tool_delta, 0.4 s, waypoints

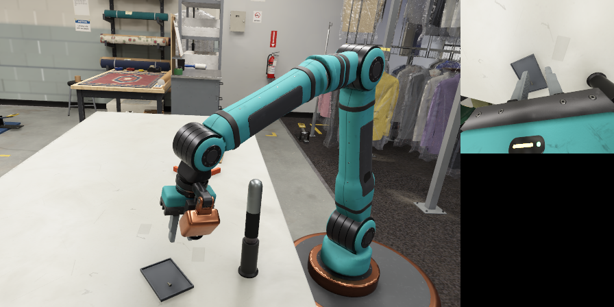R -89 448 669, -16 98 6, 90 13 42, 32. Base. Camera 534, 2 34 94, 100 -5 0

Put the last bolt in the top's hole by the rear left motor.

R428467530488495478500
